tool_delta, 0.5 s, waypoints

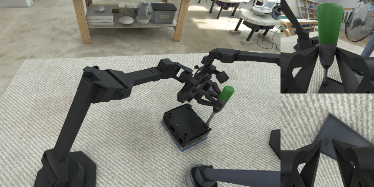R 355 591 645, -4 100 5, 74 0 67, 22. L 298 404 349, 73 16 -66, -67 -1 -74, 32. Camera 625, 3 73 68, 100 -5 0

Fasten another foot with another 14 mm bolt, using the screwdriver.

R500500500500500500500 L500502501500499501496
